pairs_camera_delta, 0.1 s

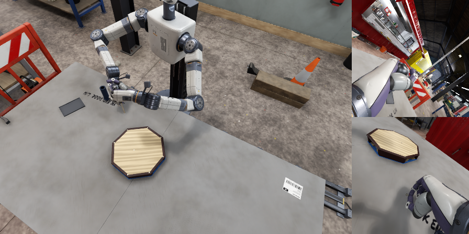R -368 -92 1232, 18 56 81, -14 83 -55, 0, tips 18 41 106, 19 54 107, 6 45 63, -10 43 56, -22 42 51. L -313 -170 846, -65 -69 31, 73 -46 51, 0, tips 36 -63 103, 20 -36 70, 5 -34 70, -9 -31 65, -21 -29 64. Base. Camera 1048, 5 -54 -84

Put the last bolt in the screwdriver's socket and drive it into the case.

R: position x=+0 y=+0 z=-17 rotation rx=-1.7 ry=+8.3 rz=+4.7 thumb thumb_x=+1 thumb_y=+3 thumb_z=-1 index index_x=+1 index_y=-3 index_z=-2 middle middle_x=+0 middle_y=+0 middle_z=+1 ring ring_x=+0 ring_y=+0 ring_z=+0 little little_x=+0 little_y=+0 little_z=+0 | L: position x=+0 y=-1 z=+0 rotation rx=-0.3 ry=+0.2 rz=-0.1 thumb thumb_x=-1 thumb_y=-3 thumb_z=-1 index index_x=+1 index_y=-8 index_z=-14 middle middle_x=+0 middle_y=-12 middle_z=-11 ring ring_x=-2 ring_y=-11 ring_z=-11 little little_x=-1 little_y=-11 little_z=-17 | base forward=+0 left=+0 turn_left=+0.0
